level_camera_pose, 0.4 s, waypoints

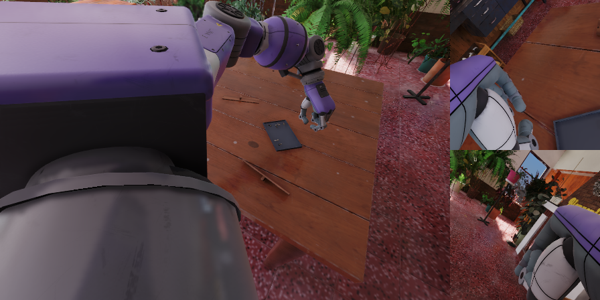R 470 403 -131, 41 84 36, 62 -54 56, 0, tips 21 44 80, 17 47 124, 6 44 75, -10 40 66. L 278 401 437, 2 100 -4, -47 4 88, 5, tips 17 -33 106, 18 -61 108, 6 -43 74, -10 -41 66. Base. Head 78 50. Camera 479, 0 77 64, 100 0 0
R617601217541584536562446556000t500500500i500500500m500500500r500500500 L569600359502600496453504588005t500500500i500500500m500500500r500500500 B500500500 E500500

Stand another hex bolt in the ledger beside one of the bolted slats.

Rt500500501i500501501 L553613360499600492501508600005i499500500
